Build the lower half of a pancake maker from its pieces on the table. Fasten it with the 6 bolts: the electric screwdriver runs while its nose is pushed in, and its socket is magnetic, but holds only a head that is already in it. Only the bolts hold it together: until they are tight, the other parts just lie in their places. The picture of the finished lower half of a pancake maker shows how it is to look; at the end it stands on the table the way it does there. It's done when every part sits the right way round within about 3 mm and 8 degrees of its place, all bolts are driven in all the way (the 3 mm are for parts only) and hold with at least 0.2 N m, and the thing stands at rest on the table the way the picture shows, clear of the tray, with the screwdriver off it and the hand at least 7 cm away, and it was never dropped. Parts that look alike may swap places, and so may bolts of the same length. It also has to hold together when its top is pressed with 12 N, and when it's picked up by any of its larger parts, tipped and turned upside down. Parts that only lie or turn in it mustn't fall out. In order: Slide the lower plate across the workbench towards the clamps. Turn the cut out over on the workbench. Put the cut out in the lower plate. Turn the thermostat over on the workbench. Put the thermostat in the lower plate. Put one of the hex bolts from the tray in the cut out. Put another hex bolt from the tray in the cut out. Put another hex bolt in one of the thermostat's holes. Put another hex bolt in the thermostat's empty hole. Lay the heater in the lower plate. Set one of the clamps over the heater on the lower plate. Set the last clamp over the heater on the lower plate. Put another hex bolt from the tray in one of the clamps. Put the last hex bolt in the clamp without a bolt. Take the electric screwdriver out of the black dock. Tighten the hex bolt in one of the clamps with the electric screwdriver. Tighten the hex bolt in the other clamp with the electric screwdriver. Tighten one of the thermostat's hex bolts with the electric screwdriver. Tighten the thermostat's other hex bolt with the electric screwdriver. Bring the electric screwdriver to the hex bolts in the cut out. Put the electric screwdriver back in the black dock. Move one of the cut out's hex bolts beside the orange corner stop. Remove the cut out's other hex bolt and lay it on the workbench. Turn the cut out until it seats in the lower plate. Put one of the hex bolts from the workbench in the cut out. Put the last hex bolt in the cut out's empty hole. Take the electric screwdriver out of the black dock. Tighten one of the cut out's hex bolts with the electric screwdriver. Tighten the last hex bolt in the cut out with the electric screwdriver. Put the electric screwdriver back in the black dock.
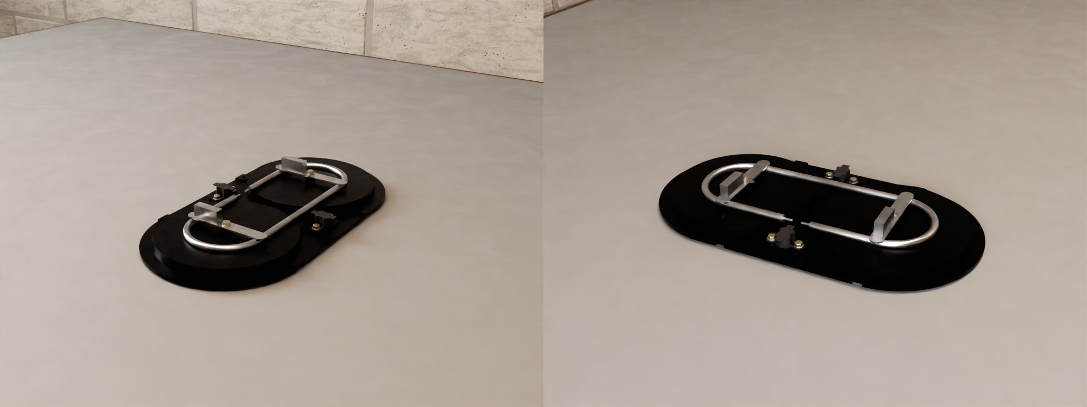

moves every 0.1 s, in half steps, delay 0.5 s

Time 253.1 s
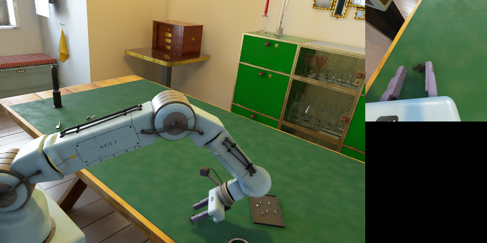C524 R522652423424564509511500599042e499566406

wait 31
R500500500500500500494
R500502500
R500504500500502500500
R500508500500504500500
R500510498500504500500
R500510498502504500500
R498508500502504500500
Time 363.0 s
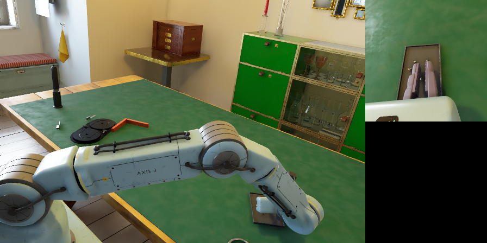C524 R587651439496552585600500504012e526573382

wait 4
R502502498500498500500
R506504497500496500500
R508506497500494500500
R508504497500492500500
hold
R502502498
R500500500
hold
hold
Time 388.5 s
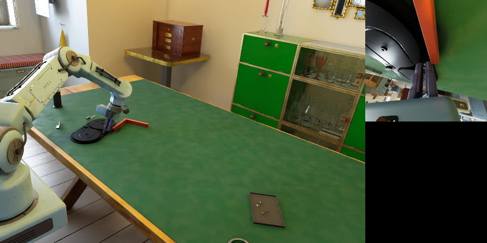C524 R424655552471595486591523466006e400566501

hold
R500502500
hold
hold
hold
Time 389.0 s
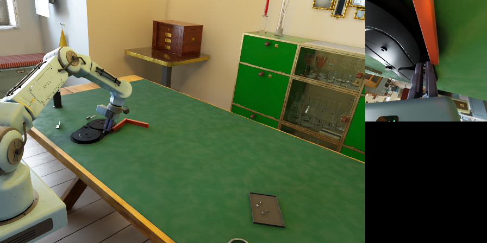C524 R424655552471595486591523466006e400566501

hold
hold
hold
R500500500500500500515
R500500500500500500504
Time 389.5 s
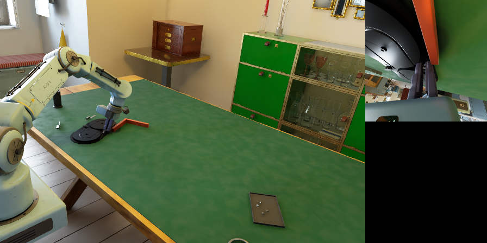C524 R424655552471595486591523466006e400566501

hold
hold
hold
hold
hold
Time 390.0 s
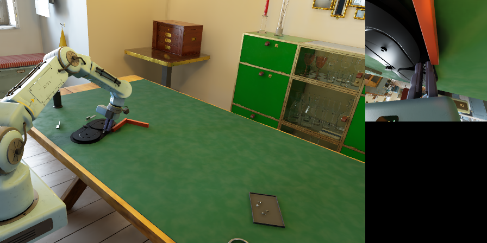C524 R424655552471595486591523466012e400566501

hold
hold
hold
hold
hold
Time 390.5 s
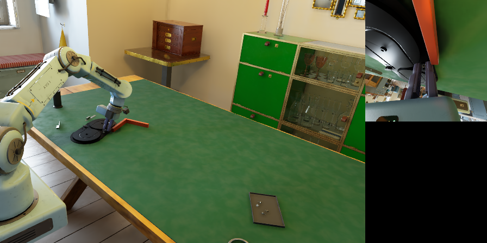C524 R424655552471595486591523466010e400566501

hold
hold
R502498500
R502492500
R502482500
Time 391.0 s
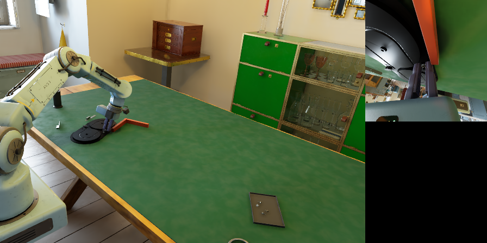C524 R424655552471595486591523466010e400566501

R500474498
R500464498
R498462500
R498470500
R500482500
